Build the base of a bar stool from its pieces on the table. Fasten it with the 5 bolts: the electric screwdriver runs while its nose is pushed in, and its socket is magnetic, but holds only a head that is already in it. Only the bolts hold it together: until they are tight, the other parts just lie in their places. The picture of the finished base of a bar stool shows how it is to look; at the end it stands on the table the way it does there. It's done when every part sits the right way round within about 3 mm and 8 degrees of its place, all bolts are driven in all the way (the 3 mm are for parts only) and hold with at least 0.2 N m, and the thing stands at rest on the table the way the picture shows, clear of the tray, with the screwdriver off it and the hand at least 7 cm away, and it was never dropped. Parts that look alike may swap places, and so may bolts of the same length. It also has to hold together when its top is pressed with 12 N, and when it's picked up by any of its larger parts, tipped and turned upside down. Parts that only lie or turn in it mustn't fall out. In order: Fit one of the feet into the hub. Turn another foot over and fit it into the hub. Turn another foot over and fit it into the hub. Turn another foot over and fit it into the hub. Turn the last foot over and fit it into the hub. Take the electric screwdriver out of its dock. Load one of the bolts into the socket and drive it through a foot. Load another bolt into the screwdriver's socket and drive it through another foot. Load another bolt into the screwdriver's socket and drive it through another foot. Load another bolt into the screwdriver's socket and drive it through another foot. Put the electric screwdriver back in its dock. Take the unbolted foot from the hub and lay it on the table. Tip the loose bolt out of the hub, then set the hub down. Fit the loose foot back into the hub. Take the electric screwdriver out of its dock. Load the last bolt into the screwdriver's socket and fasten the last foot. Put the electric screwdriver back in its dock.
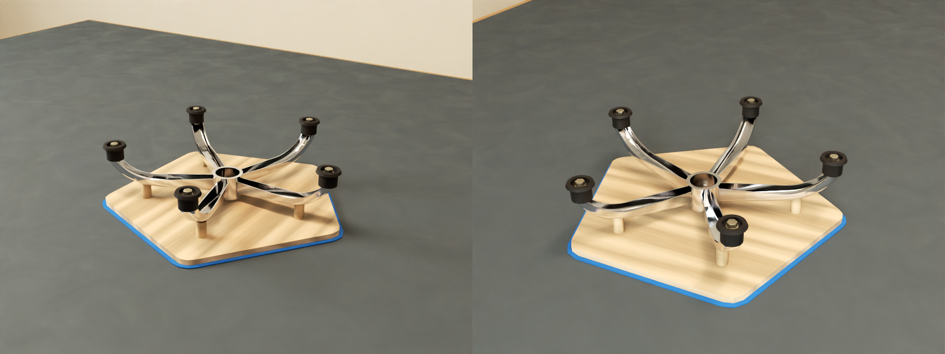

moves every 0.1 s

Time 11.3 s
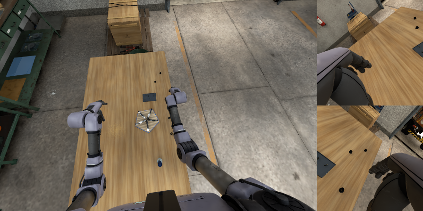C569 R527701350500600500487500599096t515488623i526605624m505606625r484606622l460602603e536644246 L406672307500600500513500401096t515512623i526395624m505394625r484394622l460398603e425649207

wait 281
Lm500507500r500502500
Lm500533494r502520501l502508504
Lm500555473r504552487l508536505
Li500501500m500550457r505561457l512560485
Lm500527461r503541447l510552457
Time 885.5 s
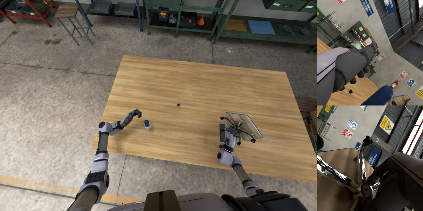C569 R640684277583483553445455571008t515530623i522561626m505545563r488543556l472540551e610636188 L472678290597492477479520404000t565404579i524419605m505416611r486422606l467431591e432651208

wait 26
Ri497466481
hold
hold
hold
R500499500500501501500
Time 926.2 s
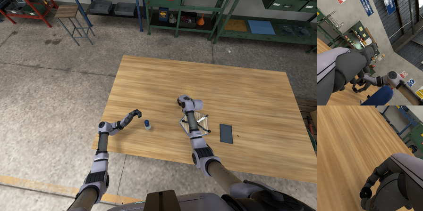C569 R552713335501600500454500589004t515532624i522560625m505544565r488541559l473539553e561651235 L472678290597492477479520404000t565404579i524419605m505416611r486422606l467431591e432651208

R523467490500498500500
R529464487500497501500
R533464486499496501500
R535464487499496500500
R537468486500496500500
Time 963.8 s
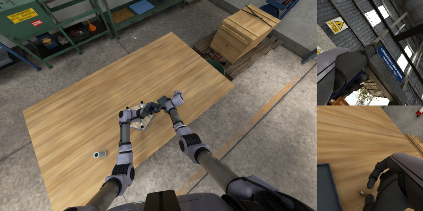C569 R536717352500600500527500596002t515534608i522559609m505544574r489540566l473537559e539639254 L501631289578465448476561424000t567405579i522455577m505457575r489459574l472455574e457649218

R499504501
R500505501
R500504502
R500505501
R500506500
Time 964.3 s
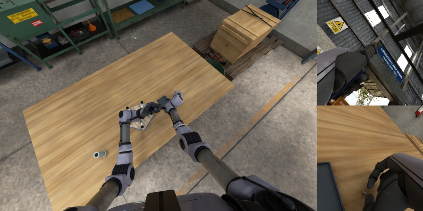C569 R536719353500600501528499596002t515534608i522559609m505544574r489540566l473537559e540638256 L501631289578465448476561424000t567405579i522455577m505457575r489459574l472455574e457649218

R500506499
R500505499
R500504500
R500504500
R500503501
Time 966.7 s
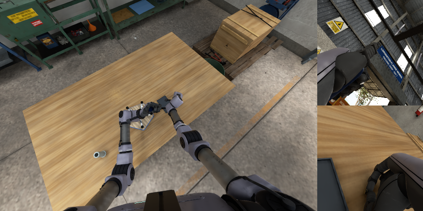C569 R536722352500600501528499596000t515540607i521552609m505544570r489540562l473537556e540637257 L501631289578465448476561424000t567405579i522455577m505457575r489459574l472455574e457649218

Rm500500497r500501497l500500498
Rm500500497l500501498
Rm500500499r500501499
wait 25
Rt501501500
hold
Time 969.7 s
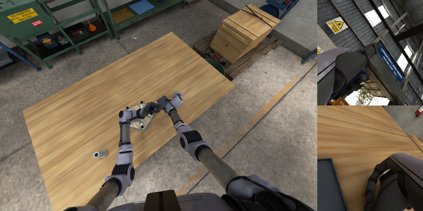C569 R536722352500600501528499596000t515540607i521552609m505544567r488541559l473538554e540637257 L501631289578465448476561424000t567405579i522455577m505457575r489459574l472455574e457649218

hold
hold
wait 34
Rt500501500
Ri500496497
hold
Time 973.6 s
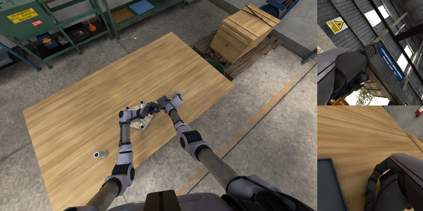C569 R536722352500600501528499596000t515540607i521552609m505544567r488541559l473538554e540637257 L501631289578465448476561424000t567405579i522455577m505457575r489459574l472455574e457649218

hold
hold
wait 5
L499500499
L496500498
Rt501501500 L493500496
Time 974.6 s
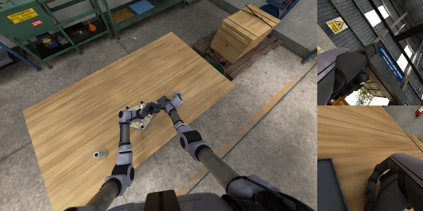C569 R536722352500600501528499596000t515539607i521552609m505544567r488541559l473538554e540637257 L501631289578465448476561424000t567405579i522455577m505457575r489459574l472455574e457649218

L489500494
L486500493
R500499500 L485499494
R500497501 L486499495
R500494501 L489499495
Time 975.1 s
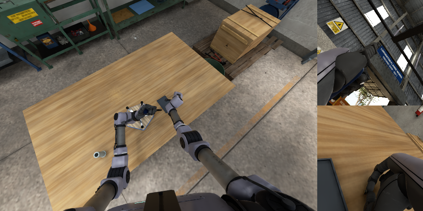C569 R536721353500600501528499596000t515539607i521552609m505544567r488541559l473538554e540637257 L494631286578466448476561424000t567405579i522455577m505457575r489459574l472455574e451650215

R500491501t501502500 L493500496
R500489499500500502500t501503500i500496497
R499489497501499504500i500495497m500500499r500500499l500501499
R497489493502498508500t501504499i500494496m500501498r500501498
R495490489503497511500t501505498l500501498
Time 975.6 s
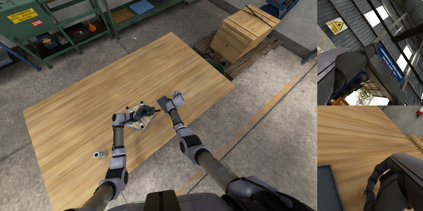C569 R536716351494600502527500596000t515540608i521552609m505544566r488542558l473539553e540640251 L492631285578466448476561424000t567405579i522455577m505457575r489459574l472455574e450650214

R494491487504496514500t501503499i500495496m500501498r500501498
R494493486504495516500i500496497m500500499r500500501
R494492486505495517500t501502500m500499501l500500501
R494493486505495517500m500499502r500499502
R494493486505495517500t500502500l500499502
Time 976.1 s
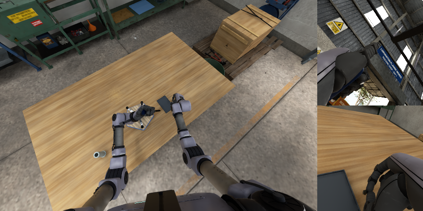C569 R531711344466594508519498598000t515540608i521552609m505544566r488542559l472540553e545647238 L492631285578466448476561424000t567405579i522455577m505457575r489459574l472455574e450650214

R495493486505495518500t500503499i499495497
R496493486504495517500i500494496l500500499
R495493486504495517500t501504499m500501499r500501499
R494493487505495517500t501502500i500496497m500500499l500500499
R493494487505495518500l500500501
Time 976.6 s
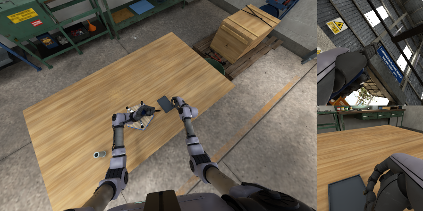C569 R527708337441580511512495599000t515540608i521551609m505544566r488542558l472539552e554650229 L492631285578466448476561424000t567405579i522455577m505457575r489459574l472455574e450650214

R494494487504495518500t501502499m500500501r500499501
R494494487504495517500 Li500501497
R493494487504495517500
R493494487504495517500
R493495487504495518500
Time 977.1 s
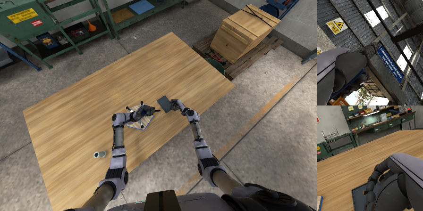C569 R522703330417555510505488599000t515540608i521551609m505544566r488541559l473539554e564650225 L492631285578466448476561424000t567405579i522455577m505457575r489459574l472455574e450650214

R494496486504495518500
R493495487505495517500
R493495488505495517500
R491495488504495517500
R492495488504495516500
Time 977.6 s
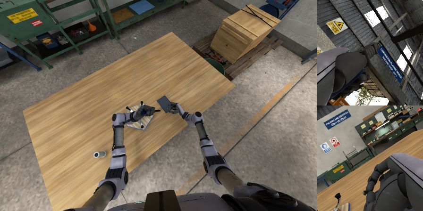C569 R517699322404526506501480598000t515540608i521551609m505544566r488541559l472539554e571649228 L492631285578465448476561424000t567405579i522455577m505457575r489459574l472455574e450650214

R493495489504495514500
R495496492503496512500
R497497496502498508500
R498499498501499504500
R499500499500499502500
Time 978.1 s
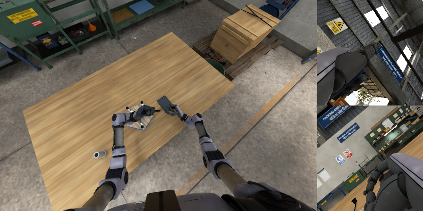C569 R515696319400509502500475597000t515540608i521551609m505544566r488541559l473539554e570648234 L492631285578465448476561424000t567405579i522455577m505457575r489459574l472455574e450650214

hold
R500500500
hold
hold
hold
hold
hold
hold
hold
hold
hold
hold
Rt501503499
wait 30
L500501502
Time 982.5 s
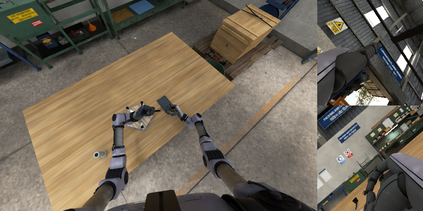C569 R515696318400508501499476597000t515540608i521551609m505544566r488541559l473539554e570648234 L492631285578465448476561424000t567405579i522455577m505457575r489459574l472455574e450650214

L501503504501500500500
L503505509502499499500
L504507512
L504507512502499500500
L504506509502500500500
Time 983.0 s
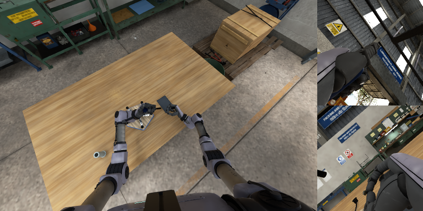C569 R515696318400508501499476597000t515540608i521551609m505544566r488541559l472539554e570648234 L494635290578465448478563425000t567405579i522455577m505457575r489459574l472455574e450649219

hold
L501501501
L500500500
hold
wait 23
Ri500496498
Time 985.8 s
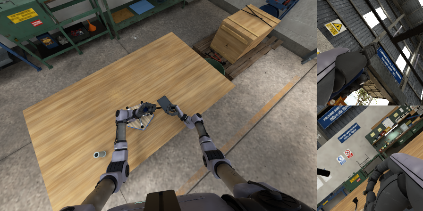C569 R515696318400508501499476597000t515540608i521551609m505544566r488541559l473539554e570648234 L494635291578466447478563426000t567405579i522455577m505457575r489459574l472455574e451648221

hold
hold
hold
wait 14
Rt502503499
hold
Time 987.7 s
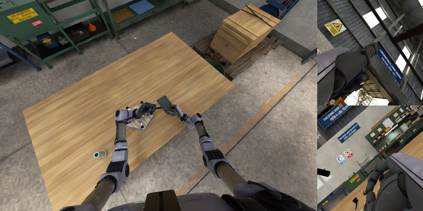C569 R515696318400508501499476597000t515539608i521551609m505544566r488541559l473539554e570648234 L494635291578466447478563426000t567405579i522455577m505457575r489459574l472455574e451648221

hold
L501500501
R500498500 L502501502
R500495500 L504505505
R500492499 L506509508
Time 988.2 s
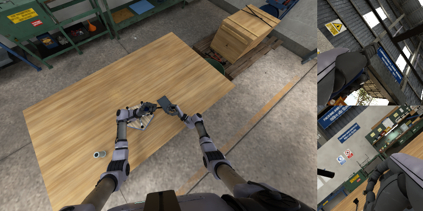C569 R514695318400508501499476597000t515539608i521551609m505544566r488541559l473539554e570648233 L495637292578466447478563426000t567405579i522455577m505457575r489459574l472455574e451648223

R501491500499501499500 L509512511
R501491502498502497500 L510513512
R501494505495504495500 L510513512i500501497
R501498508492506493500 L508513511
R502503510490507491500 L505510508
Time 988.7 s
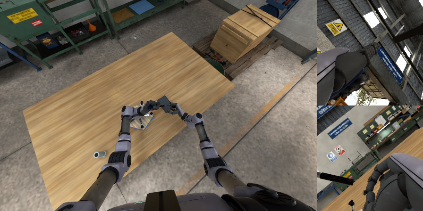C569 R515693321402517507504485599000t515539608i521551609m505544566r488541559l473539554e571650225 L500644298578465447478563426000t567405579i522455577m505457575r489459574l472455574e453644233

R502506513489509489500 L504506504
R501505513490509489500 L502503502r500500496
R500501511490509490500t501504498i500496497
R498497507492507492500t501505498i500495497m500500499r500501499
R496493502495504495500t501506497i500494496l500500499 L500499500
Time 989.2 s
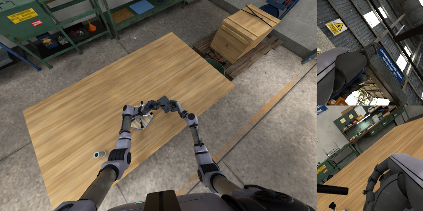C569 R516694326407535515516499599000t516540608i521551609m505544566r488542559l473539554e563651218 L500645299578466447478563426000t567405579i522455576m505457575r489459574l472455574e453643236

R495493499498502497500t501507497m500500498r500501498l500501498
R496494498m500500498
Rm500500498r500501498
R499499499l500500499
hold
Rm500501499
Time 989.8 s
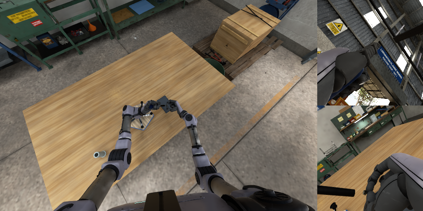C569 R514692326408536516517500599000t515540608i521551609m505545563r488543556l472540551e559651216 L500645299578466447478563426000t567405579i522455576m505457575r489459574l472455574e453643236

hold
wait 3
Rt501506498
hold
hold
Rt502505497
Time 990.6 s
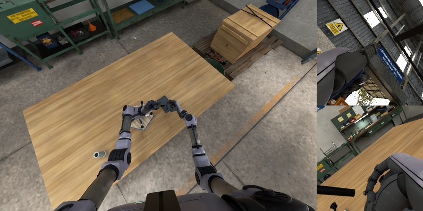C569 R514692326408536516517500599000t514541608i521551610m505545563r488543556l472540551e559651216 L500645299578466447478563426000t567405579i522455576m505457575r489459574l472455574e453643236

Ri499493495
hold
hold
Rt502505498
hold
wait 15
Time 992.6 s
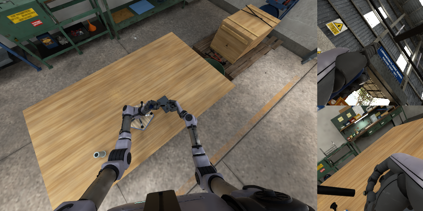C569 R514692326408536516517500599000t514540608i521551609m505545563r488543556l472540551e559651216 L500645299578466447478563426000t567405579i522455576m505457575r489459574l472455574e453643236

Rt503505498
hold
hold
hold
hold
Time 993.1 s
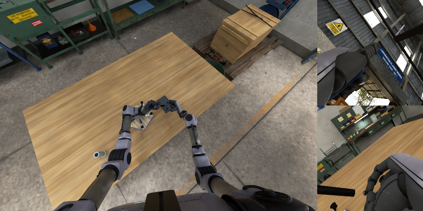C569 R514692326408536516517500599000t515540608i521551609m505545563r488543556l472540551e559651216 L500645299578466447478563426000t567405579i522455576m505457575r489459574l472455574e453643236

hold
hold
hold
hold
hold
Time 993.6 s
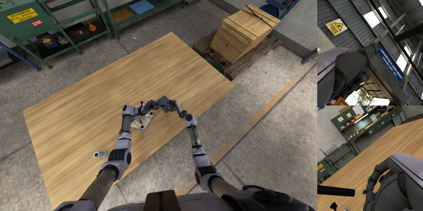C569 R514692326408536516517500599000t516540609i521551609m505545563r488543556l472540551e559651216 L500645299578466447478563426000t567405579i522455576m505457575r489459574l472455574e453643236

hold
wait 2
R500499501499498499500t501506496
R500499501497495498500i500494496
R499499502496491496500
R498499502494487494500
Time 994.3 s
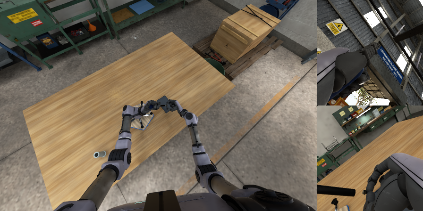C569 R514692325409540508510503599000t515539608i521550609m505545563r488543556l472540551e560651219 L500645299578466447478563426000t567405579i522455576m505457575r489459574l472455574e453643236

R498498502493485493500
R498498502493484493500i500495497
R498498502493484493500
R497498502493484493500
R497498502493484493500
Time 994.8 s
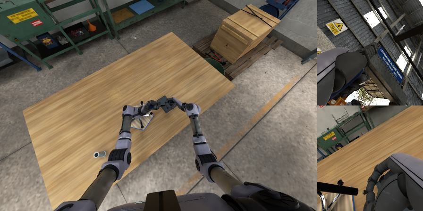C569 R513691325416550478484516597000t515540608i521550609m505545563r488543556l472540551e560649232 L500645299578466447478563426000t567405579i522455576m505457575r489459574l472455574e453643236

R498497502493486494500
R498496501495490496500
R498497499497494497500
hold
hold
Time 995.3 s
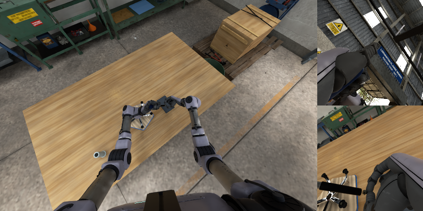C569 R512690325424553462470525592000t515540608i521550609m505545563r488543556l472540551e559647240 L500645299578466447478563426000t567405579i522455576m505457575r489459574l472455574e453643236

hold
hold
hold
Rt501507497
hold
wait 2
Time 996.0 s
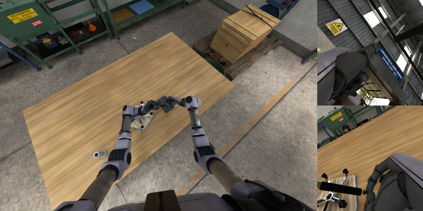C569 R512690324424553462470525592000t515540609i521551609m505545563r488543556l472540551e559647240 L500645299578466447478563426000t567405579i522455576m505457575r489459574l472455574e453643236

hold
hold
hold
hold
hold
hold
Rt502507496
hold
hold
hold
hold
hold
Ri500495497
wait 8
R499499499
R498498499
R498498499
R498499499
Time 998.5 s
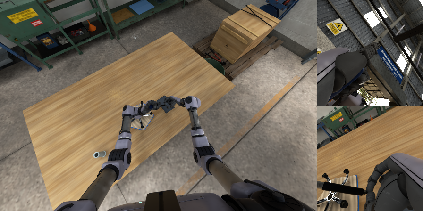C569 R512689324424553462470525592000t515540609i521551609m505545563r488543556l472540551e558647239 L500645299578466447478563426000t567405579i522455576m505457575r489459574l472455574e453643236

R499499499i500496498
hold
hold
Li500501497
R500499500499497499500
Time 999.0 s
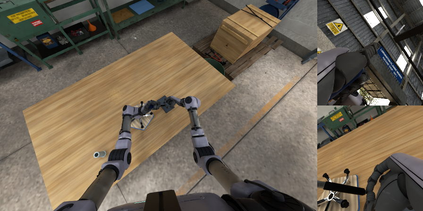C569 R512689324425553461470525592000t515540608i521551609m505545563r488543556l472540551e558647239 L500645299578466447478563426000t567405579i522455576m505457575r489459574l472455574e453643236

R500499500497493497500
R500499502497494498500
R499499502
R499500499502504502500
R498501498506511504500
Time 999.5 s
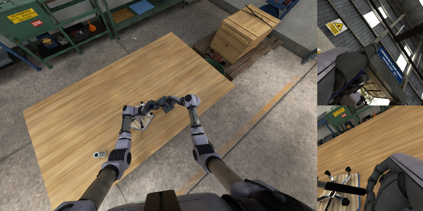C569 R511689324425553459468526591000t515540609i521551609m505545563r488543556l472540551e558646242 L500645299578466447478563426000t567406579i522456576m505457575r489459574l472455574e453643236

R499502497507512505500
R500501498505510504500 Ll500501499
R501500501501503501500
R500499501497496498500
R500499502497493497500 Ll500501498
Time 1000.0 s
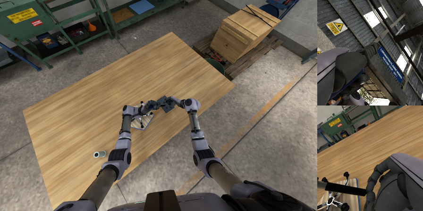C569 R511689324422552466474522594000t515540608i521551609m505545563r488543556l472540551e558648236 L500645299578466447478563426000t567406579i522456576m505457575r489459574l472456574e453643236

R500499501497494498500 Li500501496
hold
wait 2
Lr500500496
Rt502507495
hold
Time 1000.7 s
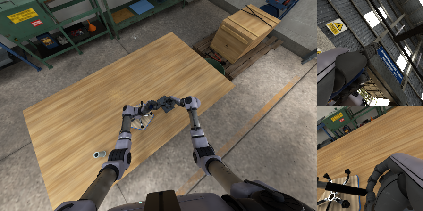C569 R511689324424553462470524592000t515540608i521551609m505545563r488543556l472540551e558647239 L500645299578465447478563426000t567406579i522456576m505457575r489460573l472456574e453643236

hold
hold
R500500500
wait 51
Rt503507495
hold
hold
hold
hold
hold
hold
hold
hold
hold
hold
hold
hold
hold
hold
hold
hold
hold
hold
R500500500t502504498i500498499
Rt500501500i500499500
Rt500499500i500501500
hold
Rt500498500i500502500
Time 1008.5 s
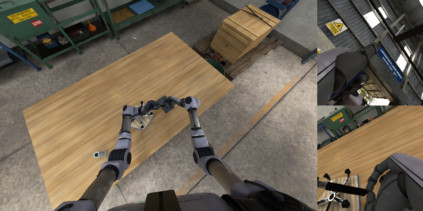C569 R511689323424553462470524592000t515539608i521552609m505545563r488543556l472540551e558648239 L500645299578465447478563426000t567406579i522456576m505457575r489460573l472456574e453643236

Rt500498500i500503500m500500501r500499501l500500501
Rt501494500i501506500m500499505r500498504l500499504
Rt501496500m500498507r500497506l501498505
Rm500498508r500498507l501498506
Rm500500506r500499505
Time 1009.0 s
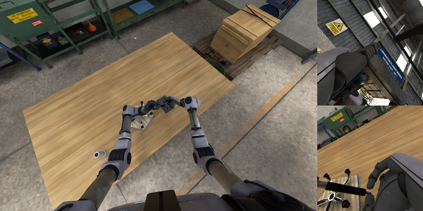C569 R511689323424553462470524592001t516534608i522558609m505543571r489540563l473538557e558648239 L500645299578466447478563426000t567406579i522456576m505457575r489460573l472456574e453643236

Ri500501500m500500504r500500504l500500503
hold
Rm500500501l500500501
hold
hold
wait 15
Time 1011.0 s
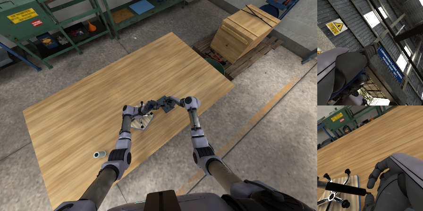C569 R511689323424553462470524592002t516534608i522559609m505544574r489540566l473538559e558648239 L500645299578466447478563426000t567406579i522456576m505457575r489460573l472456574e453643236

hold
hold
hold
hold
hold
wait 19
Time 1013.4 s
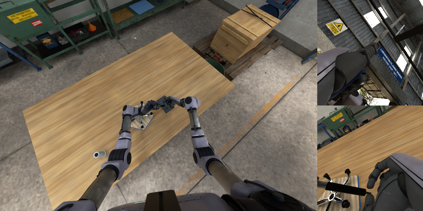C569 R511689323424553462470524592002t516534608i522559609m505544574r489540566l473538559e558648239 L500645299578466447478563426000t567406579i522456576m505457575r489460573l472456574e453643236

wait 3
L500500501500499500500
R502499501 L498500503500498501500
R505498503 L495499508498497503500
R509496505 L491499515495496506500
R514494505501500498500 L487499522493494508500
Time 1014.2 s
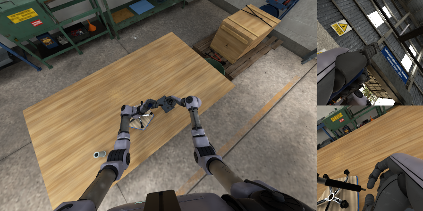C569 R513688324424553462470524592002t516534608i522559609m505544574r489540566l473538559e560647240 L499645302581467452478559422000t567406579i522456576m505458575r489460573l472456574e451643235

R519490504502501496500 L484499527491491509500
R523484500503502493500 L483499529490490510500
R526478496505502491500 L482500529489490511500
R527476493505502490500 L481500530489490511500
R523478493505502490500 L482500529489490510500
